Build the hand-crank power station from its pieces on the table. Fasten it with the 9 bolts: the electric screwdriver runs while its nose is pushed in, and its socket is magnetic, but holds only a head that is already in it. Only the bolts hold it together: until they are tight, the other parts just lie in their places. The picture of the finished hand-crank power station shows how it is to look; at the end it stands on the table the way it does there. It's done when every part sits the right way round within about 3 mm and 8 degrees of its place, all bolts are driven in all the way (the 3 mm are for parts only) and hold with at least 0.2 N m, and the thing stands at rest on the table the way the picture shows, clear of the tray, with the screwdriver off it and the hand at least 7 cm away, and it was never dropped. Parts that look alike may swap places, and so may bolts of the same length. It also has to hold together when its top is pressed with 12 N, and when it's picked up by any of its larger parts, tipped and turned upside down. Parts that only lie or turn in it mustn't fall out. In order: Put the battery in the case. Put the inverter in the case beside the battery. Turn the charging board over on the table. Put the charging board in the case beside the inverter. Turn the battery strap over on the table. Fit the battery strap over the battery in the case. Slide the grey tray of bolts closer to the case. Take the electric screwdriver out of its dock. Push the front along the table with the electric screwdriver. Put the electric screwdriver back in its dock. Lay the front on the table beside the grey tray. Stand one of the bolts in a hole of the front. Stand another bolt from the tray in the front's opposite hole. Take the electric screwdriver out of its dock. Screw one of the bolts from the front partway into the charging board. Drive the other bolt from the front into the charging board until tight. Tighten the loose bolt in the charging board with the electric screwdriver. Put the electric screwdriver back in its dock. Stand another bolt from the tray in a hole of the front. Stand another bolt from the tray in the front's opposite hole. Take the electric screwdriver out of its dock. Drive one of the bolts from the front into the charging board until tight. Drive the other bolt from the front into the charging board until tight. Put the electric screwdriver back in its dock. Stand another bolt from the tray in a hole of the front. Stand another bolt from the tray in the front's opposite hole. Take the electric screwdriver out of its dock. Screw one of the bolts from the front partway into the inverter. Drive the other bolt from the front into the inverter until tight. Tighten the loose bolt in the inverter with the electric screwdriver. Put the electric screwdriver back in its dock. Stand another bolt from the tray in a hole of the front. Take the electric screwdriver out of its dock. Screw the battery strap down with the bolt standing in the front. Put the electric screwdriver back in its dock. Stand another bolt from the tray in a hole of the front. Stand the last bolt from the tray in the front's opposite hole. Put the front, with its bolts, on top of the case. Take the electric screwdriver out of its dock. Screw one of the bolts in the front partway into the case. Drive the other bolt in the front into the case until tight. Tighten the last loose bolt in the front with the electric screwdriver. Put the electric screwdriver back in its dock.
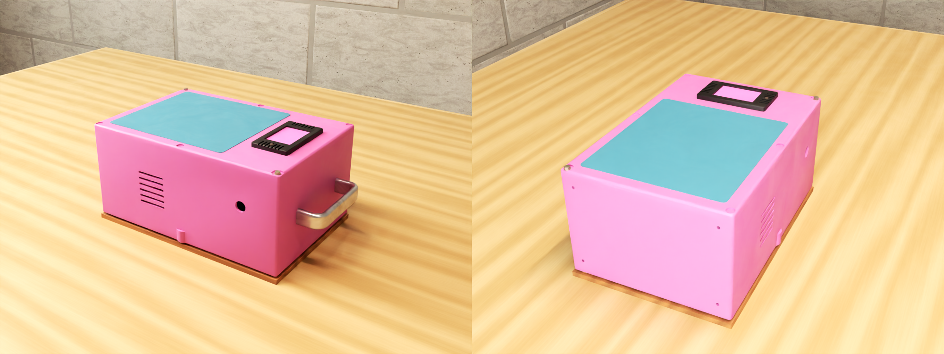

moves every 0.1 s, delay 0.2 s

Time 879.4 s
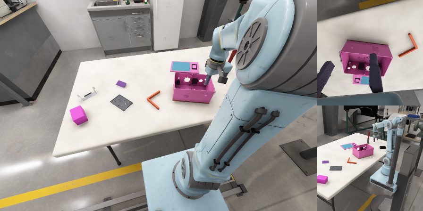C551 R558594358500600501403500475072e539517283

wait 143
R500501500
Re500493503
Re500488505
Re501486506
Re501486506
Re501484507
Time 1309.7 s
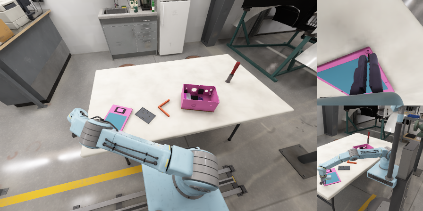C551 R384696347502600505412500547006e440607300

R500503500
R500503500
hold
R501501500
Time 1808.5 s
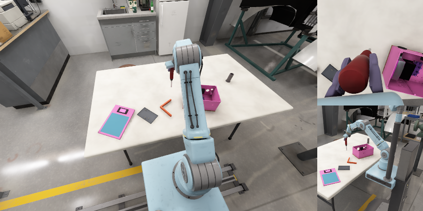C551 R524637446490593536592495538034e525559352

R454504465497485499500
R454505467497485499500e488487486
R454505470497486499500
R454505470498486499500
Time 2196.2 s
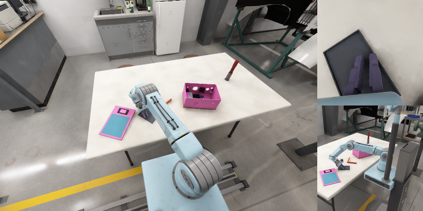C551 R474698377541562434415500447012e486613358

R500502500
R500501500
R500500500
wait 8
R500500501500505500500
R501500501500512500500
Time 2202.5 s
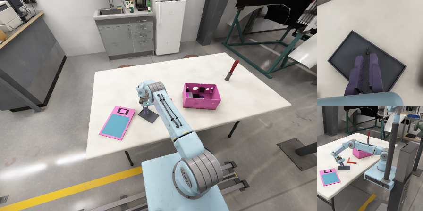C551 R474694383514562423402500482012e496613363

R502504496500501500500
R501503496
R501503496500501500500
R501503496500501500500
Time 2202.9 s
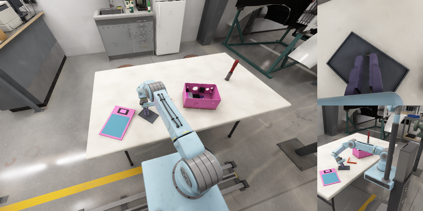C551 R475696381513562423401500483012e496612364

R502503496
R502503496500501500500
R502503496
R502503496
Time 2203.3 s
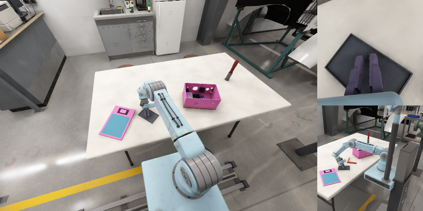C551 R476697379512562423401500485012e497611364

R501504497
R500504499
R500504500
hold
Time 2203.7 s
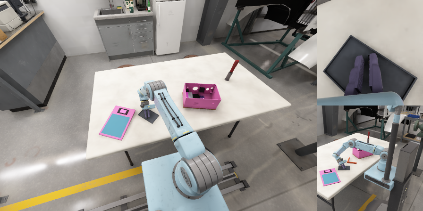C551 R476699377512562422401500485012e497612364

R500502500
R499502500
R499502500
R500500500
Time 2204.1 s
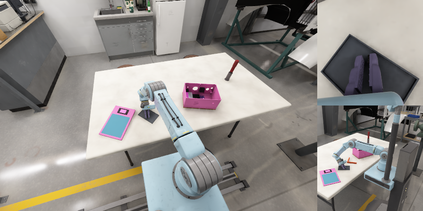C551 R476700378512562423401500485012e497612364

hold
hold
hold
hold
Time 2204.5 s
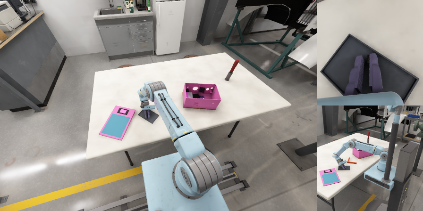C551 R476700377512562423401500485012e497612364

hold
hold
R500500500500500500488
hold
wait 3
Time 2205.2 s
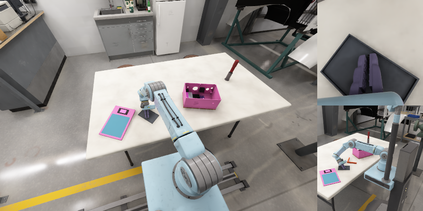C551 R476700377512562423401500485006e497612364

hold
hold
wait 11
R499496501500499502500
R498489501501497504500
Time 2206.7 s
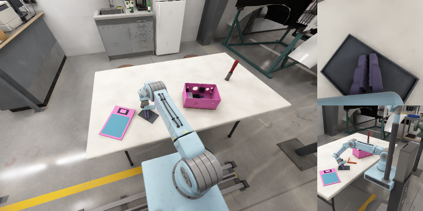C551 R476700377512562423401500485006e497612364

R495487503504493509500
R491491505507487516500
R488495507510482520500
R486495508511479522500
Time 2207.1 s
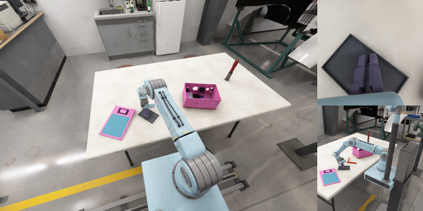C551 R474695379511568427404487474006e497606363

R486494509512477522500
R486494510512475521500
R486495509512474520500
R485495508512473518500
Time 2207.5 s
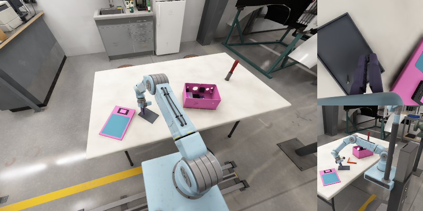C551 R468693383509582444427467440006e499597362

R486494508513473516500
R486494509513472515500
R486494509513471514500
R485494509514470512500
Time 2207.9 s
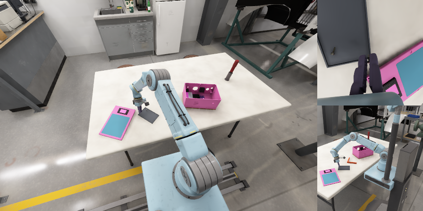C551 R462691386506593464467467411006e500589361

R485494509514470510500
R485494509514470508500
R486495508513470507500
R486495508513471505500
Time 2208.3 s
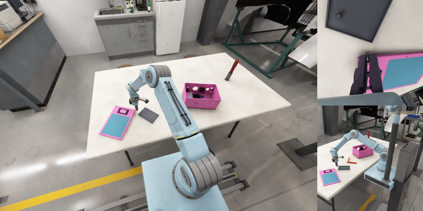C551 R455688390503599486515485402006e499583358

R489500507511476503500
R493508504508484501500
R497510503505492501500
R499505501502497500500
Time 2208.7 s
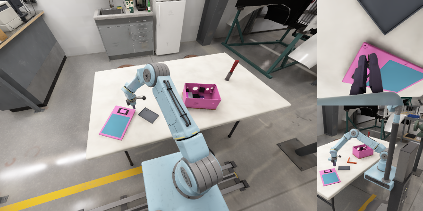C551 R450689393500600502549502413006e496581356

hold
R500500500500500500500
hold
hold
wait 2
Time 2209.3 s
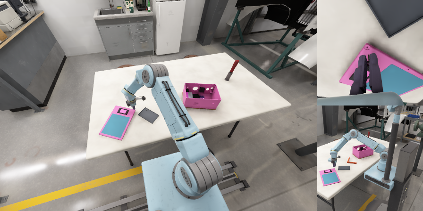C551 R450690393500600504551504414006e496581356

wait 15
R500501500
R500503501
R500505502
R501506502
R501505502
R501505501
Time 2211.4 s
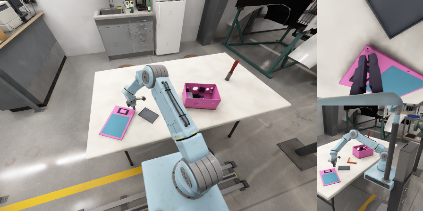C551 R450692394500600504551504414006e496583357

R501505501
R501505501
R500504501
R500504500
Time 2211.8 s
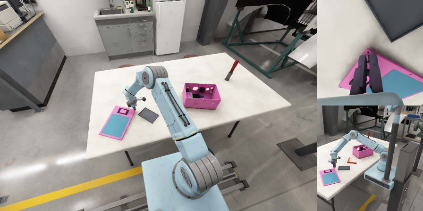C551 R451694395500600504551504414006e496584357

R499503500
R500502500
R500501500
R500501500499500502500
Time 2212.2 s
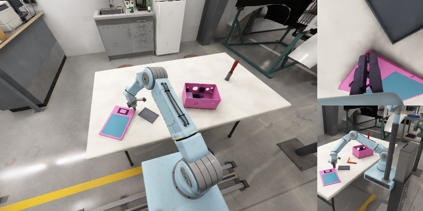C551 R451695395500600504551504414006e495585357

R500501500498500504500
R500501500496500506500
R500501501495500509500
R500501501494500511500
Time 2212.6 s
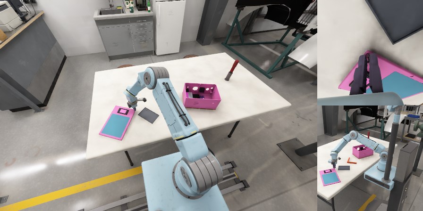C551 R451696395495600501551504414006e499586359

R501501500493500511500
R501501500493500512500
R501501501493500512500
R501501501494500511500
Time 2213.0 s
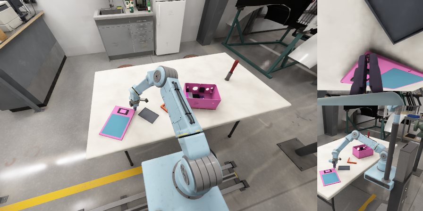C551 R451696395478597492551504414006e511591365

R501501501494500510500
R501501500496500507500
R501502500498500504500
R500501500499500502500
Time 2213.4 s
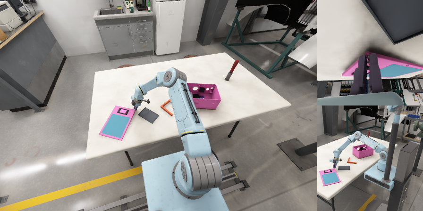C551 R451697395465592484550504414006e522597369

hold
hold
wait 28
R500500500500500500514
R500500500500500500505
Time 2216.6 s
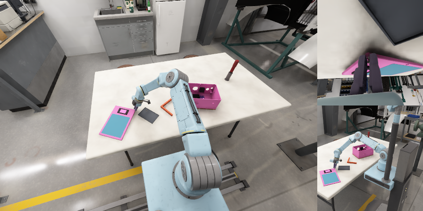C551 R451697395463592483550504414006e523598369

hold
hold
hold
hold
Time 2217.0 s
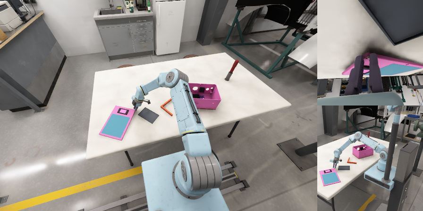C551 R451697395463592483550504414011e523598369

hold
R501499500
R501498500
R502495500
R502494500
R501492500
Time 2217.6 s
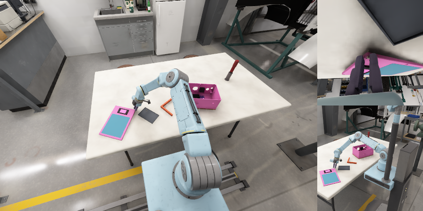C551 R452696395463592483550504414011e523597369

R500491500
R501487500
R502484500
R502486500
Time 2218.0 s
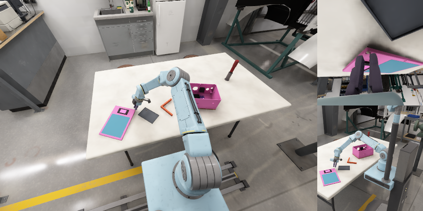C551 R452693395463592483550504414011e524594368

hold
hold
hold
hold
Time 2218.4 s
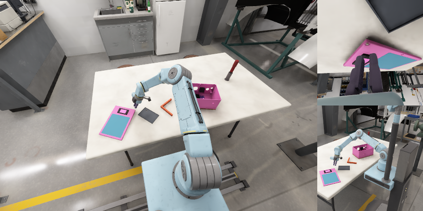C551 R453688395463592483550504414011e525591368

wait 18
R500500501500502500500
R503500501498507497500
R506500501496514494500
R509500501495522491500
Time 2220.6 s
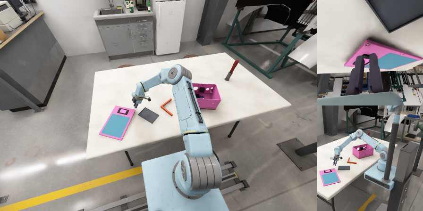C551 R454688395465592484544501410011e525591368

R513501501494527489500
R514501501494530489500
R513501501495531488500
R513500501495531488500
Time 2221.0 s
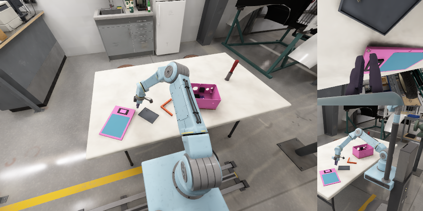C551 R458689396472595488509490401011e519584365

R513500501496532489500
R514500502498532490500
R514499501499532490500
R514499501499532490500
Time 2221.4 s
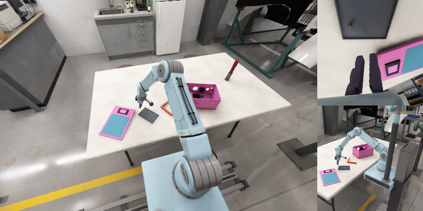C551 R464689396483598493460487409011e510578360

R514499501500533491500
R514501500501532491500
R513503500501529492500
R509509501501521495500
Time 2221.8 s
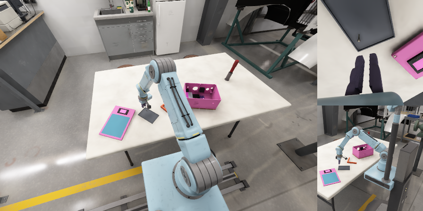C551 R470688397494600498421494439011e501574355

R506515501501513497500
R503511501501506498500
hold
R500500500
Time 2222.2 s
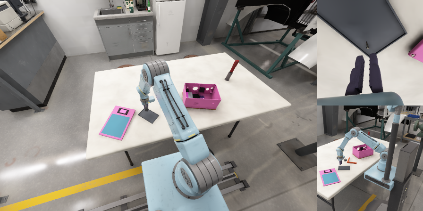C551 R473693397499600500409500458011e496576354

hold
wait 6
R500501500
R500504500
R500506500
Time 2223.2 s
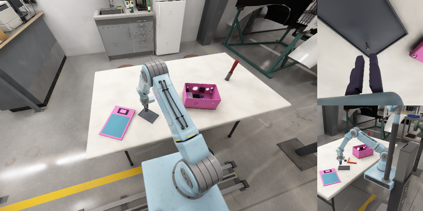C551 R473693397500600501409500458011e496576354

R500506500500501500500
R500505500
R500506500
R500506500
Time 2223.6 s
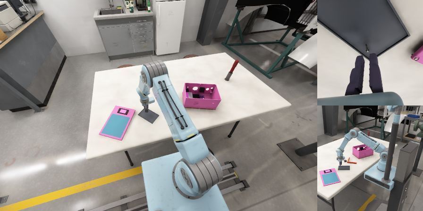C551 R473695397500600501409500459011e495578354

R501506500
R501506500500501500500
R500506501
R500505501
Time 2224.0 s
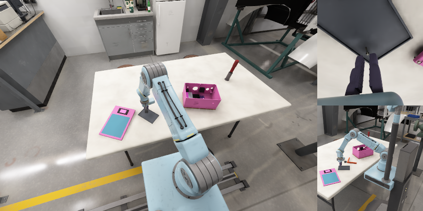C551 R473698397500600501409500459011e495580355

R500505500
hold
R500502500
R500502500
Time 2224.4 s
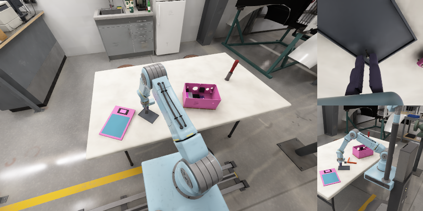C551 R473700397500600501408500460011e495582356

hold
R500500500
hold
hold
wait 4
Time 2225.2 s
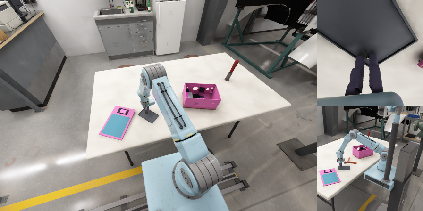C551 R473700397500600501408500460011e495582356

hold
R500501499
hold
R500500500
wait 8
R499500500500498500500
R498500499500491500500
R498500498500485500500
R499500498500483500500
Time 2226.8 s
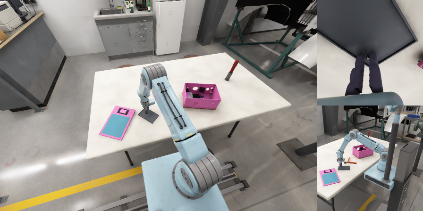C551 R473700397500600501410500457011e495582356

R498500498500482500500
R498500497500482500500
R499500497500482500500
R499499497500482500500
